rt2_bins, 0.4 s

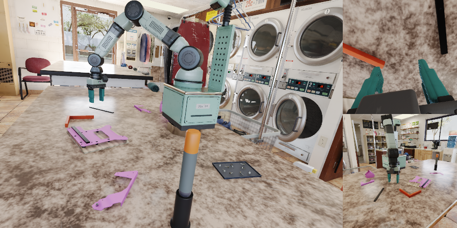R 432 -308 98, 0 0 -100, -80 -60 0, 60. Camera 500 835 371, -42 -86 -28, -91 41 10

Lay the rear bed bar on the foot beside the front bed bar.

0 108 59 134 128 128 143 93
